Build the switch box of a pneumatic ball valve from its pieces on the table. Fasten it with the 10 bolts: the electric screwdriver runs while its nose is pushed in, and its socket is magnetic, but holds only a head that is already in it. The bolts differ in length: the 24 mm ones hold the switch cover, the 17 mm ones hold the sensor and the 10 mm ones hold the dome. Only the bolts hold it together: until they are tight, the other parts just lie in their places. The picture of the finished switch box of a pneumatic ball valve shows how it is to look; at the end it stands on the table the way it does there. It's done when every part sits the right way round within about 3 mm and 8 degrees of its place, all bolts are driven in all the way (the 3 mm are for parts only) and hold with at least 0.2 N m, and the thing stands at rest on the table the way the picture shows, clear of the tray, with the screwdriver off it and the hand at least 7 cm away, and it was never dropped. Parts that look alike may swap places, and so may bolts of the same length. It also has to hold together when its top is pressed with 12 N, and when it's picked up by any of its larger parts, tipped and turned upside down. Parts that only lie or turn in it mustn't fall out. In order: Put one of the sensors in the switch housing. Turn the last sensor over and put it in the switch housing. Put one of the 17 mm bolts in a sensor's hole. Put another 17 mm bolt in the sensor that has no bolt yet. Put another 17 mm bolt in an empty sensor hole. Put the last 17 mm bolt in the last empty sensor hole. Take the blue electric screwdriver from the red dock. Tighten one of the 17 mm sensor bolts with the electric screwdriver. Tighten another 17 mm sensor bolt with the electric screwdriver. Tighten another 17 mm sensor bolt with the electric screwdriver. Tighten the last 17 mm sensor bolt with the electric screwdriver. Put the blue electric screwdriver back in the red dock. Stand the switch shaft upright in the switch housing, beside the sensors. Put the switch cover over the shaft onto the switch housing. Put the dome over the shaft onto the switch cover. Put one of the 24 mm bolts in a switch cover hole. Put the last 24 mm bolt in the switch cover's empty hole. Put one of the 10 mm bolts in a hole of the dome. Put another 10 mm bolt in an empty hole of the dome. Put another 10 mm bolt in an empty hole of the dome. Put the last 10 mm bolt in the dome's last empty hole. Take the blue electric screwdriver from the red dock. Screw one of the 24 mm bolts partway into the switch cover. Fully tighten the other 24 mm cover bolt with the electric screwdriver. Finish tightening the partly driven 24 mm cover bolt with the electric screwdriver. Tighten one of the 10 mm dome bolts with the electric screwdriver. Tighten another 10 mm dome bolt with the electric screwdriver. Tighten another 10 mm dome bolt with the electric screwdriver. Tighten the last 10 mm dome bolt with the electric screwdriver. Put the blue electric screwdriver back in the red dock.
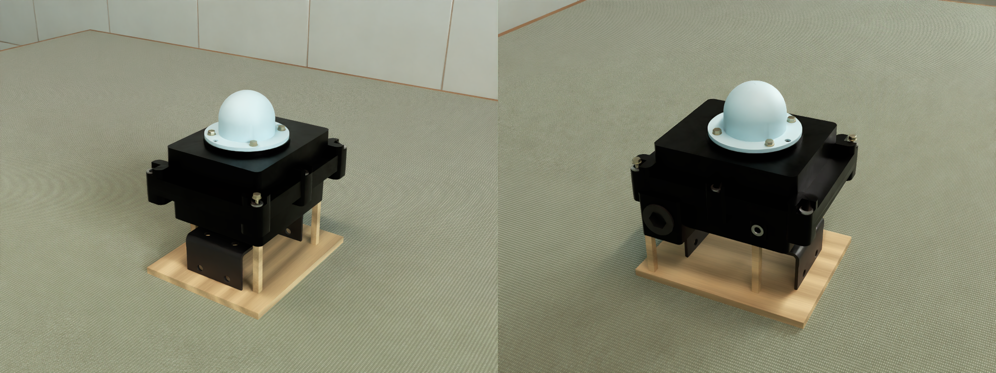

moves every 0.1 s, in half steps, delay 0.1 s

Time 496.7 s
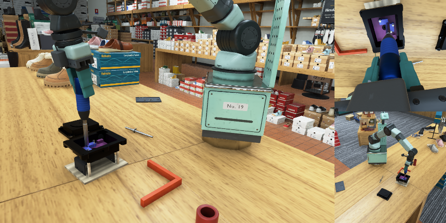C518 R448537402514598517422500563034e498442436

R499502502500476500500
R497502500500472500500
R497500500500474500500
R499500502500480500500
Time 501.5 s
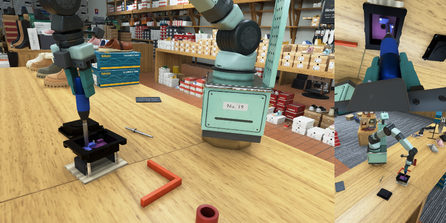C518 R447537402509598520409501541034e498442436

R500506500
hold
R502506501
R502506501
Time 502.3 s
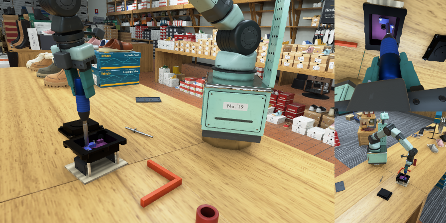C518 R447538402509598520409501541034e498442436

R502506501
hold
R500506500
R500506500
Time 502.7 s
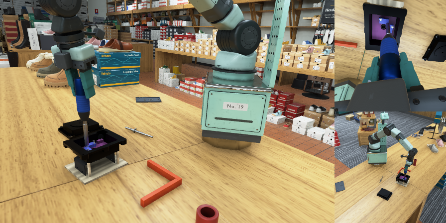C518 R447538402509598520409500540034e498442436

hold
R502506501
hold
R502506501
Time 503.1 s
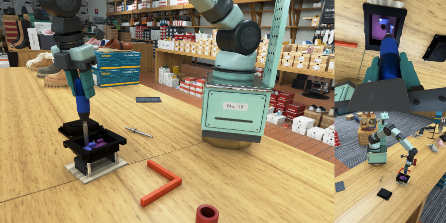C518 R447538402509598520409500540034e498442436

hold
R500506500
R500506500
hold
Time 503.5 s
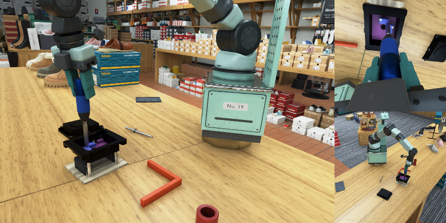C518 R447538402509598520409500540034e498442436

R502508501
hold
R500506500
R500506500
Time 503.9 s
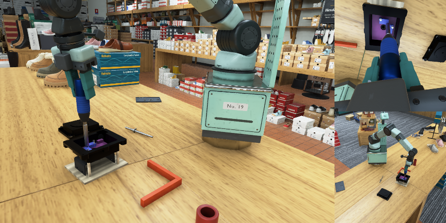C518 R447538402509598520409500540034e498442436

hold
hold
R500508500
hold
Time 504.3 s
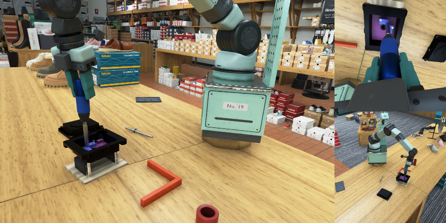C518 R447538402509598520409500540034e497443436

hold
hold
hold
R502508501
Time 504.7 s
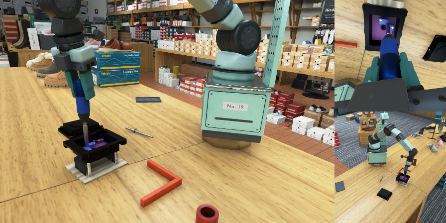C518 R447539402509598520409501540034e497443436

hold
hold
hold
hold
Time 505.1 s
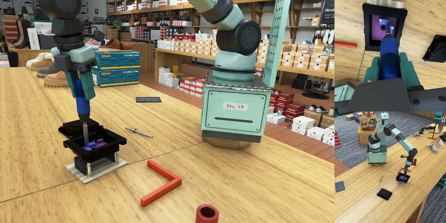C518 R447539402509598520409500540034e497443436

hold
hold
R500508500
hold
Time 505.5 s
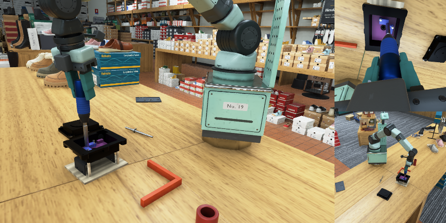C518 R447539402509598520409500540034e497443436

hold
hold
R500508500
hold
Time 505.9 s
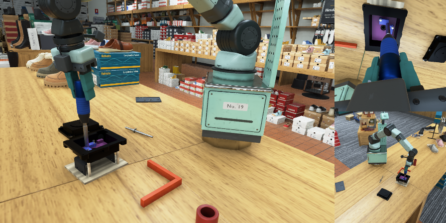C518 R447539402509598520409500540034e497443436

hold
hold
hold
hold
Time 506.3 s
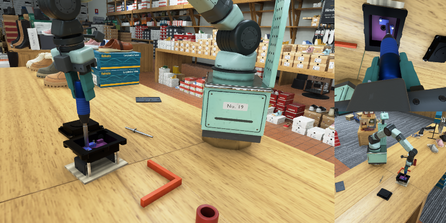C518 R447539402509598520408500540034e497443436

hold
hold
hold
hold
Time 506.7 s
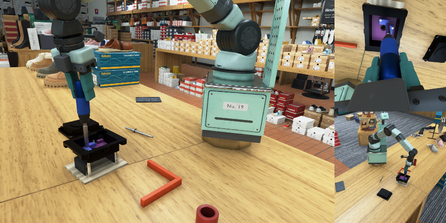C518 R447539402509598520409501540034e497443436

R502502501
R502498501
hold
R500502500
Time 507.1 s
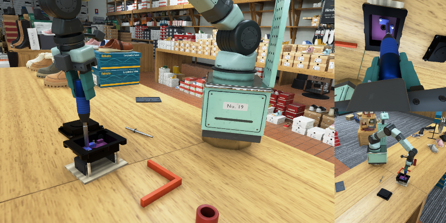C518 R447539402509598520409500541034e497443436

hold
hold
hold
hold
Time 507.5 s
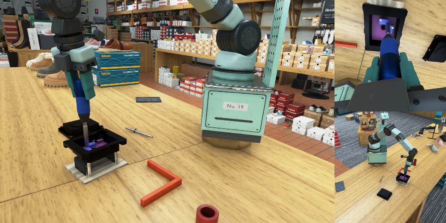C518 R447539402509598520409500541034e497443436

hold
hold
hold
hold
hold
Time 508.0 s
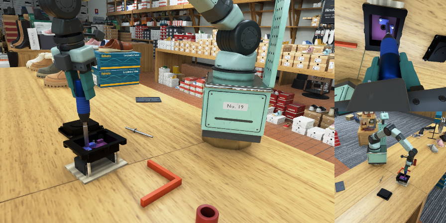C518 R447539402509598520409500541034e497443436

hold
hold
hold
hold
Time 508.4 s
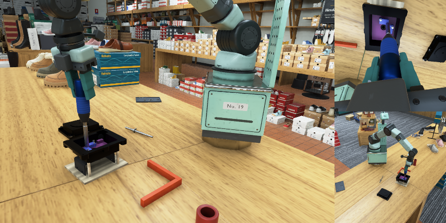C518 R447539402509598520409500541034e497443436

hold
hold
hold
hold
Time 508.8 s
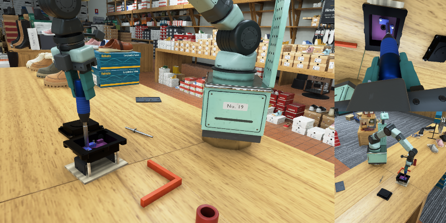C518 R447539402509598520409500541034e497443436

hold
hold
hold
hold
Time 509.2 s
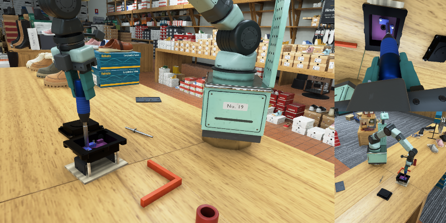C518 R447539402509598520409500541034e497443436

hold
hold
hold
hold
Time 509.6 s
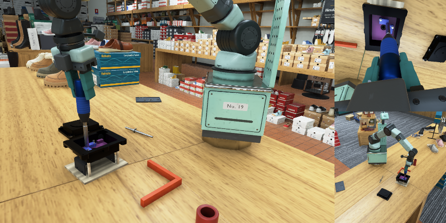C518 R447539402509598520409500541034e497443436

hold
hold
hold
hold
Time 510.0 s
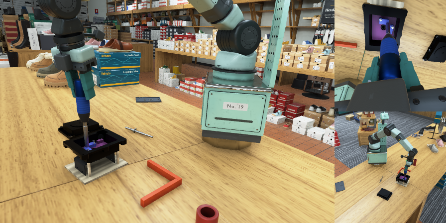C518 R447539402509598520409500541034e497443436

hold
hold
hold
hold
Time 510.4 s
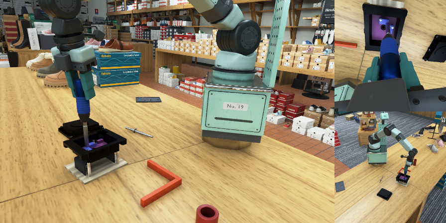C518 R447539402509598520409500541034e497443436

hold
hold
hold
hold
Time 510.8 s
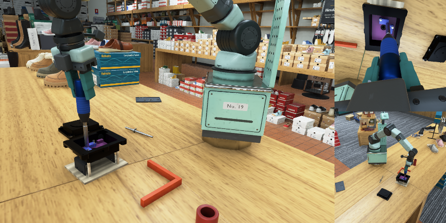C518 R447539402509598520409500541034e497443436

hold
hold
hold
hold
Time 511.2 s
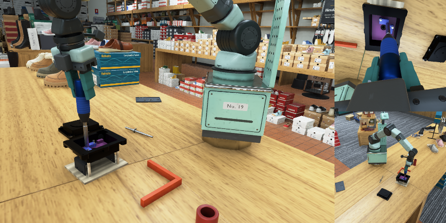C518 R447539402509598520409500541034e497443436

hold
hold
hold
hold
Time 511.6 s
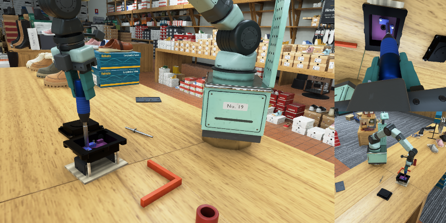C518 R447539402509598520409500541034e497443436

hold
hold
hold
hold
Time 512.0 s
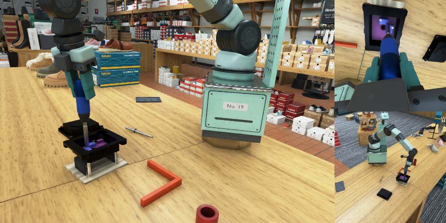C518 R447539402509598520409500541034e497443436

hold
hold
hold
hold
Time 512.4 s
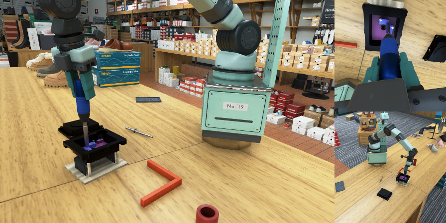C518 R447539402509598520409500541034e497443436

hold
hold
hold
hold
hold
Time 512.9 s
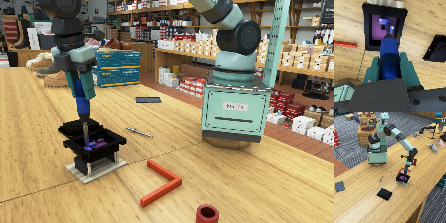C518 R447539402509598520409500541034e497443436

hold
hold
hold
hold
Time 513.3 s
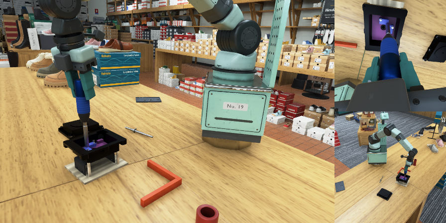C518 R447539402509598520409500541034e497443436

hold
hold
hold
hold
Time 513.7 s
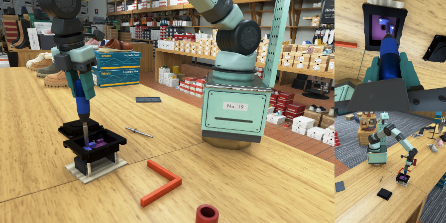C518 R447539402509598520409500541034e497443436

hold
hold
hold
hold
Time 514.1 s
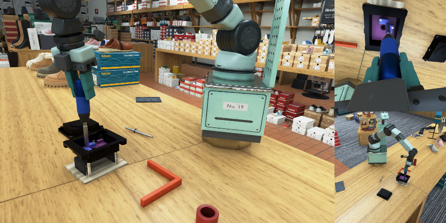C518 R447539402509598520409500541034e497443436

hold
hold
hold
hold
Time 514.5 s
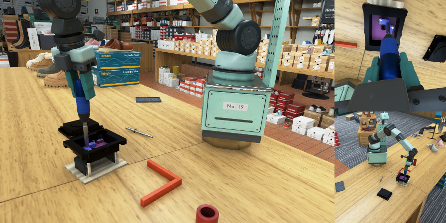C518 R447539402509598520409500541034e497443436

hold
hold
hold
hold
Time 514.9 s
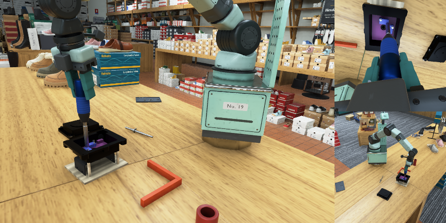C518 R447539402509598520409500541034e497443436

hold
hold
hold
hold
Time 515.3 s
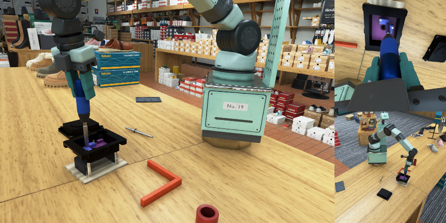C518 R447539402509598520409500541034e497443436

hold
hold
hold
hold
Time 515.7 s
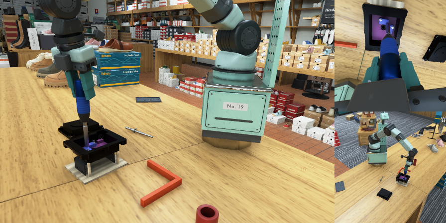C518 R447539402509598520409500541034e497443436

R500502500
R500500500
R500498500
R500494500
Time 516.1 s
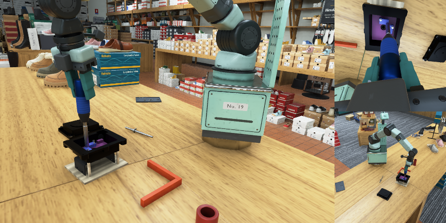C518 R447539402509598520409500541034e497443436

R500490500
R499484502
R498482503
R495484504
